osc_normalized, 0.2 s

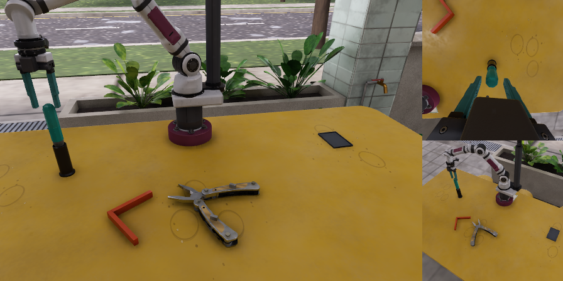R 188 -420 241, 3 -1 -100, -15 -99 0, 50. Camera 1041 -95 548, -87 15 -48, 17 99 0

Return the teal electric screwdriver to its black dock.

[-0.009, 0.001, 0.115, 0.007, -0.002, 0.001, -0.25]
